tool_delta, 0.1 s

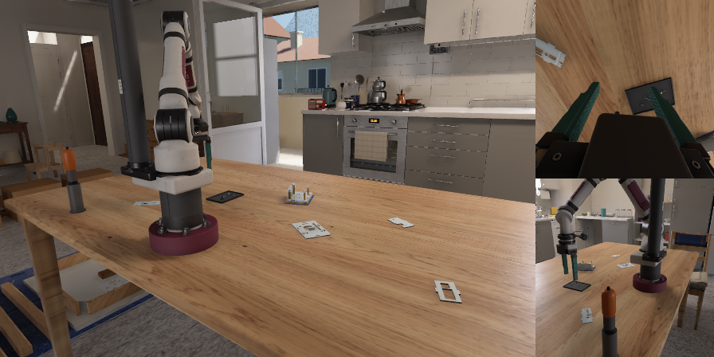R -255 268 1212, 1 100 0, 87 -1 50, 76. Camera 372, -1 25 97, 100 3 0

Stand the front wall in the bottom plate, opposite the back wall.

R516464505500500510500
